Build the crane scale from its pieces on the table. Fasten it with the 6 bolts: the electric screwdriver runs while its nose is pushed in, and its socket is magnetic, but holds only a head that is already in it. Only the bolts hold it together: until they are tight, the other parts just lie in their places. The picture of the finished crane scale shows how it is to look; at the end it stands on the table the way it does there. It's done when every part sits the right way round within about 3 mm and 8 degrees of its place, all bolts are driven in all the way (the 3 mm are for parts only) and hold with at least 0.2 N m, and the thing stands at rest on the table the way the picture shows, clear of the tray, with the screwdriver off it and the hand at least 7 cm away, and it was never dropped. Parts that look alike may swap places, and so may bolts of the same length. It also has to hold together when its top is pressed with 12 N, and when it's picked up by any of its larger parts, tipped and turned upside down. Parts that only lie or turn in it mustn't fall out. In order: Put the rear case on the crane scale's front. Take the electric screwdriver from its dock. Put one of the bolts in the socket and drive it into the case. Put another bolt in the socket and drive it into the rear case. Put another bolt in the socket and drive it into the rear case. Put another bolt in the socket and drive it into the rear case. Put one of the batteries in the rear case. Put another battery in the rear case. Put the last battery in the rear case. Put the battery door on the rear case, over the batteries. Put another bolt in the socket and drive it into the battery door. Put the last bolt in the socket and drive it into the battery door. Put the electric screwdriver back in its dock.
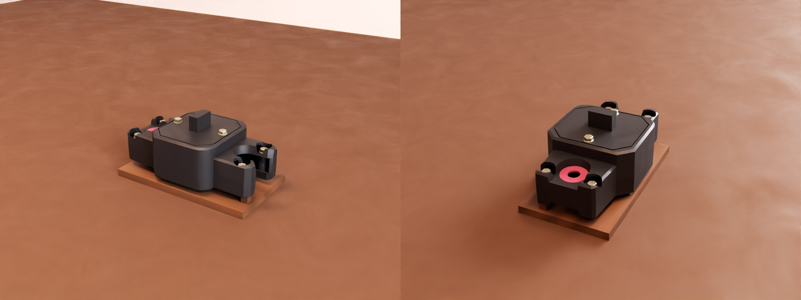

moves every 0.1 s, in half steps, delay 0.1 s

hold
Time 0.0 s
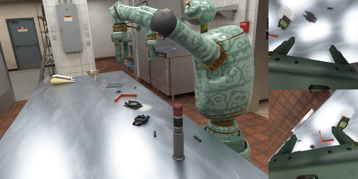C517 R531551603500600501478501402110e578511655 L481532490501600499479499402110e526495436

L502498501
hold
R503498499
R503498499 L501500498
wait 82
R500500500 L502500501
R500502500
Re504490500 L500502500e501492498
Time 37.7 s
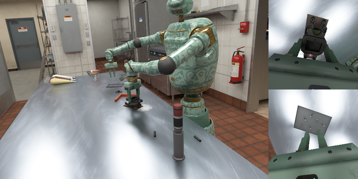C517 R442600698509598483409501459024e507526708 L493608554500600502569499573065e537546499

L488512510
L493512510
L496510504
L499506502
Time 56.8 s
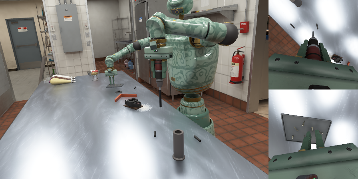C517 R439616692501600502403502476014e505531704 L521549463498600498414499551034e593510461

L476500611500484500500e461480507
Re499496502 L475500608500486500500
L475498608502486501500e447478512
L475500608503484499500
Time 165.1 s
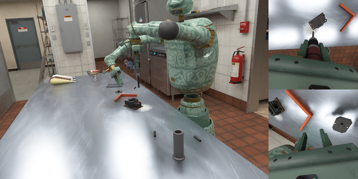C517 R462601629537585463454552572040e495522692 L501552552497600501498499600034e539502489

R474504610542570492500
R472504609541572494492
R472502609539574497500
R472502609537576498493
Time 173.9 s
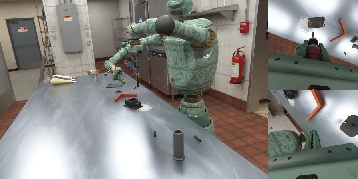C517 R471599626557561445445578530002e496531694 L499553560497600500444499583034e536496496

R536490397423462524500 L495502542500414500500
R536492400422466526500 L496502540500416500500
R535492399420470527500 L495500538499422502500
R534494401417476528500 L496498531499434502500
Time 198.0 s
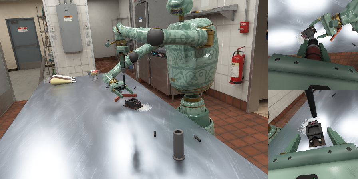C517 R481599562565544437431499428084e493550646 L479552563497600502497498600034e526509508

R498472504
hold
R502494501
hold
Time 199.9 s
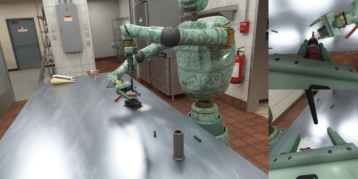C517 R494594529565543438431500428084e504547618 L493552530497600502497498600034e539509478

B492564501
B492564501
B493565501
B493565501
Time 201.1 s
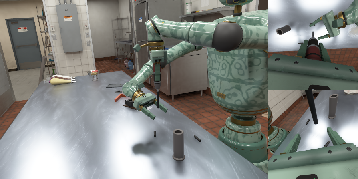C517 R525594459565543438431500427084e534547548 L523552460497600502496498600034e570509408

B497530500
B498523500
B498516501
B499509501
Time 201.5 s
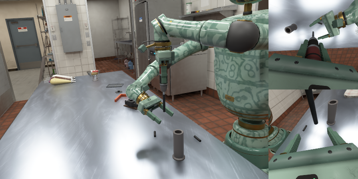C517 R529594449566543438432500427084e539547536 L527552449497600502496498600034e575509396

hold
hold
hold
hold
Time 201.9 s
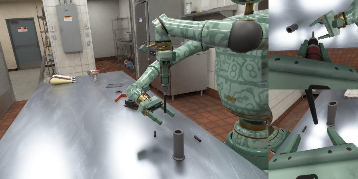C517 R529594448566543438432500427084e540547534 L528552448497600501496498600034e576509394

hold
hold
hold
hold
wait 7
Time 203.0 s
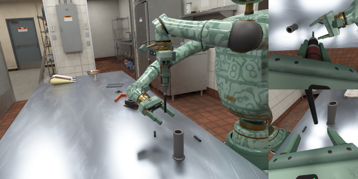C517 R530594448566543438432500427084e540547534 L528552448497600501496498600034e576509394

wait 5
R502500501502500501500 L503496499
R498502504508504502500 L507496490
R494504508518510504495 L513496478
R488512514533518510500 L523494458
R482518522547528514479 L535494439
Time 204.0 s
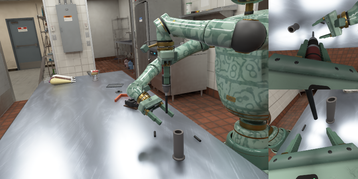C517 R529596449562550440428505431079e539546536 L530552445496600501496498600034e577509392

R477520529555538519500 L544492421
R472522533560544523479 L549494410
R471520535561550526500 L551492407499500497500
R470520534556552526493 L551492407
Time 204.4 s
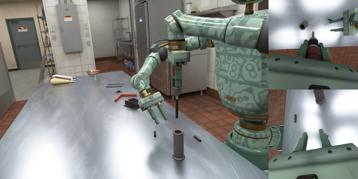C517 R522602455533583455409516463037e535531544 L540551426496600502496498600034e589510373

R472522533549552527500 L549492406
R476526530542550528500 L549492406
R481532524531538522500 L549492406
R488534516520526514500 L551494407
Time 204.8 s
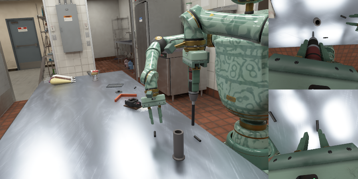C517 R516608461507596475400506496030e533522540 L548550409497600501496498600034e600510363

R494532508510514507500 L550494409
R500524504 L549492410
R501512503502500501500 L545492418498500499500
R502502501 L540494428
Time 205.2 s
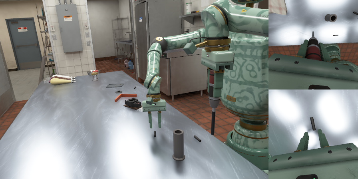C517 R515614462500598481400501505030e534522536 L558549390497600501496499600034e617512354

L528494449
L519494467
L510496485
hold
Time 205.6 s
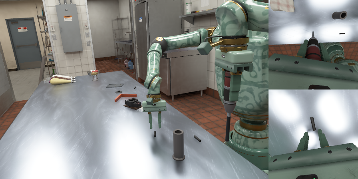C517 R515614462500598481400501505030e534522535 L564548380497600501496499600034e626513350

hold
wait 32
R500500500503500499497
R498504499509500500500
R498510499516500499494
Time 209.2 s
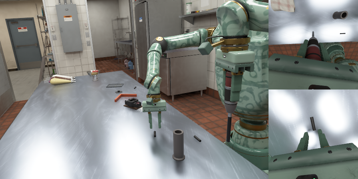C517 R515614462501598482400502505029e534522535 L564549380497600501496499600034e627513350

R496514498522500500500
R496516498523502498500
R499516497521502499500
R501514498513500500500
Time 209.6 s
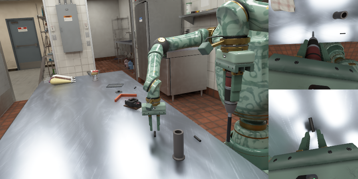C517 R514617462502600495400502505023e535523525 L564549380497600501496499600034e627513350

R500508500
R500502500502500501503
R500500500
R500500500500500500494
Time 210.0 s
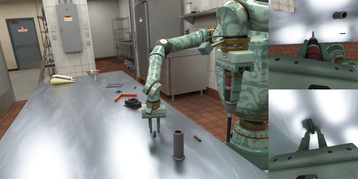C517 R514620462502600502400502506026e536525521 L564549380497600501496499600034e627513350

hold
R502498501500500500481
hold
hold
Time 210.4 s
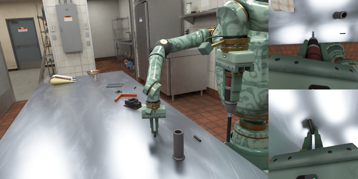C517 R514620462502600502400502506009e536525521 L564549380497600501496499600034e627513350

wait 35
R500490500
R501480503
R498466508499508502500
R496456518497520501500
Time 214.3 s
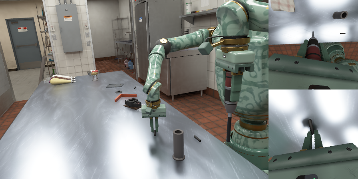C517 R514618462502600502400502506009e536524521 L564549380497600501496499600034e627513350

R488448532497540501500
R484444546497556501500
R480448559495572502500
R478458567495582502500e497462570
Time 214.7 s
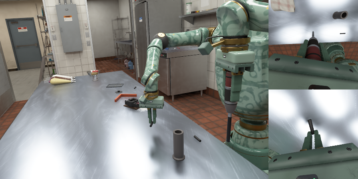C517 R511608468500600500405500532009e534516530 L564549380497600501496499600034e627513350

R476472571493586501500
R475480568493586501500
R474488570491588500500
R475492572492588498500
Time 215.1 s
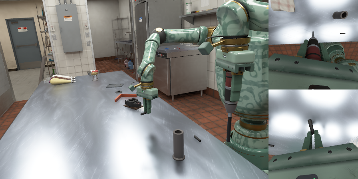C517 R505601483497600495440502580009e534510545 L564549380497600501496499600034e627512350

R477496573490588497500
R476496571490588497500
R476498571490588497500
R475498572488588496500e517502560
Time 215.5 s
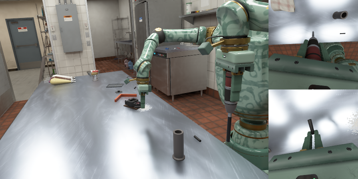C517 R499600502494599490508510599009e537511563 L564549380497600501496499600034e627512350

R473496572487586496500
R473494572487586496500
R473494572487588496500
R476496571485588495500
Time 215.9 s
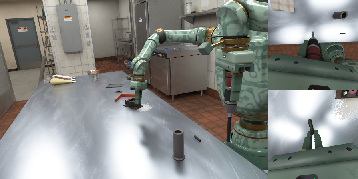C517 R495600516490599487559517579009e540511572 L564549380497600501496499600034e627513350

R474496570484588492500
R474494570484586492500
R473494572482586491500e526506542
R475494572482586491500
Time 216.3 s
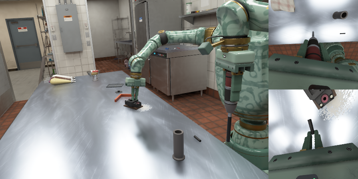C517 R491599531485598484595519526009e546514583 L564549380497600501496499600034e627513350

R476492571482584491500
R477490569480584490500
R480496564480576490500
R480504557484566492500
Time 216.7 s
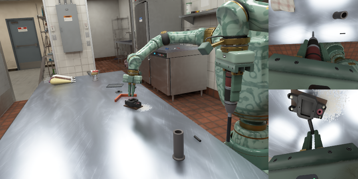C517 R487598545481596481593511464009e551516591 L564548380497600501496499600034e627513350

R485516544487550494500
R490522529491534496500
R496524513496516498500
R500520504
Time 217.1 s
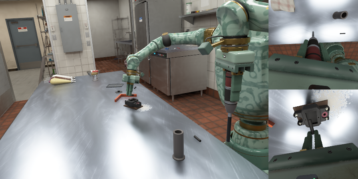C517 R485601553478595479573502432009e553519593 L564549380497600501496499600034e627513350

R500512500
R502504501500500500500
hold
hold
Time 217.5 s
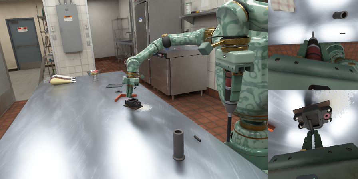C517 R485604554478595480571501430009e553520593 L564549380497600501496499600034e627513350

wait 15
R500502500500502500500
R500506500e496498494
R501512503498504499500
R501516503
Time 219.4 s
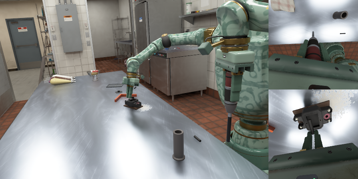C517 R484605554478595480571501429009e553520592 L564548380497600501496499600034e627513350

R503518504498504499500
R503512504
R504508504
hold
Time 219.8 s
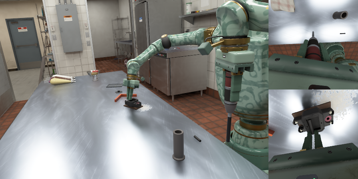C517 R485608554478595479569500428009e552521592 L564549380497600501496499600034e627512350

R502500501
R502500501500500500515
R502500501500500500505
hold
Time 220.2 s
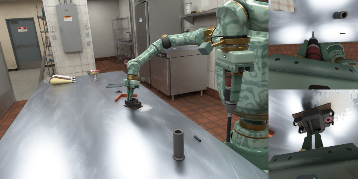C517 R485609555478595479569500428023e553522592 L564549380497600501496499600034e627512350

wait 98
R500498500
R498498499
R496498496
R493498492
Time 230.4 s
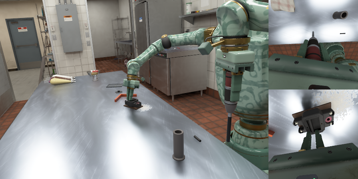C517 R485609554478595479569500428014e552522592 L564549380497600501496499600034e627512350

R489498490
R491498491
R495498493
hold
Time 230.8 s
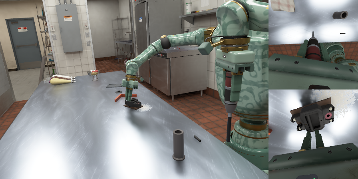C517 R483608552478595479569500428014e551522590 L564549380497600501496499600034e627512350

hold
R501498503500500500486
hold
hold
hold
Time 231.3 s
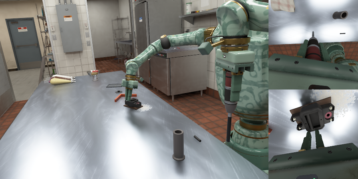C517 R482608552478595479569500428014e550522590 L564549380497600501496499600034e627512350

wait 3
R502500501
hold
R504500502
R503498504
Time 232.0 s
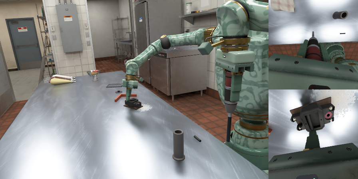C517 R483608552478595479569500428000e551522590 L564549380497600501496499600034e627512350

R504498504
hold
R504500502
R504500502
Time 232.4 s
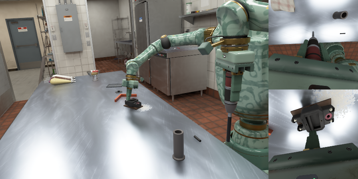C517 R483608553478595479569500427000e551522590 L564549380497600501496499600034e627512350

hold
R502498501
hold
hold
hold
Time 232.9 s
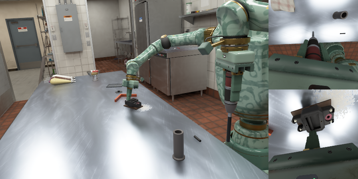C517 R483608553478595479569500428000e551522591 L564549380497600501496499600034e627512350

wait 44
R502492501
R503482499
R505474494502498501500
R512470484504494502500
R527474464506490501500
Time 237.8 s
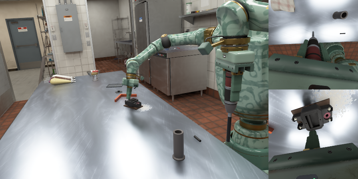C517 R484605553478595479569500428000e552521591 L564549380497600501496499600034e627512350

R540480446508486502500
R551488429511482501500e491480491
R558496419512478499514
R560500416512476499507e480500477
